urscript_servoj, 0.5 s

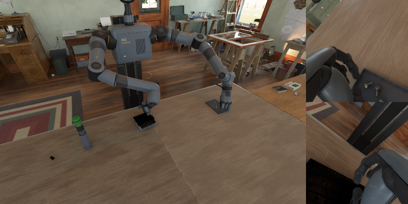R joints 66 31 -84 86 108 -86 -114, 424 -36 23, 0 0 -100, -100 3 0, 0, tips 17 33 107, 25 55 110, 6 45 63, -14 43 56. L joints 43 74 -67 68 123 -33 -49, 595 480 24, 0 -1 -100, -87 49 0, 5, tips 17 -31 108, 25 -61 109, 6 -44 75, -13 -40 67. Torso joints 664. Base. Camera 1181 -288 722, -74 30 -60, 38 92 -2
servoj([1.1516, 0.5371, -1.4617, 1.5085, 1.8772, -1.5045, -1.9928]) # right
rq_move(255) # right
set_thumb([0.017, 0.033, 0.107]) # right
set_index([0.025, 0.055, 0.110]) # right
set_middle([0.006, 0.045, 0.063]) # right
set_ring([-0.014, 0.043, 0.056]) # right
servoj([0.7574, 1.2843, -1.1757, 1.1871, 2.1443, -0.5813, -0.8574]) # left
rq_move(242) # left
set_thumb([0.017, -0.031, 0.108]) # left
set_index([0.025, -0.061, 0.109]) # left
set_middle([0.006, -0.044, 0.075]) # left
set_ring([-0.013, -0.040, 0.067]) # left
set_torso([0.664])
set_base([0.000, 0.000, 0.0000])

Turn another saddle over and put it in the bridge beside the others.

servoj([1.1493, 0.5318, -1.4628, 1.5003, 1.8744, -1.5038, -1.9967]) # right
set_thumb([0.019, 0.041, 0.103]) # right
set_index([0.025, 0.048, 0.106]) # right
set_middle([0.006, 0.045, 0.064]) # right
set_ring([-0.014, 0.043, 0.057]) # right
servoj([0.7575, 1.2824, -1.1748, 1.1840, 2.1449, -0.5831, -0.8590]) # left
rq_move(243) # left
set_thumb([0.017, -0.032, 0.108]) # left
set_base([0.000, 0.000, 0.0003])
